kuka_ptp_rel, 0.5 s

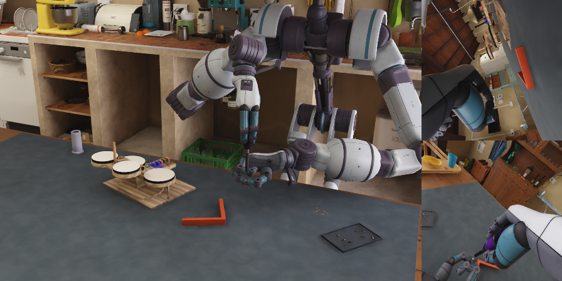R joints 88 24 -44 107 42 -97 34, 767 -15 1038, 0 -2 -100, 94 34 0, 26, tips 22 34 153, 34 79 154, 9 80 154. L joints 59 34 -57 112 -31 -27 -3, 773 -17 886, 99 4 -13, -7 98 -20, 0, tips 24 -51 133, 28 -66 135, 9 -55 84. Torso joints 418. Base. Camera 2017 472 1547, -84 -41 -37, -44 90 0

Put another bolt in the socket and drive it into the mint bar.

R: PTP_REL {A1 -1.63, A2 0.76, A3 -0.50, A4 0.22, A5 -0.84, A6 1.69, A7 -0.18}
R: GRIP(10.7)
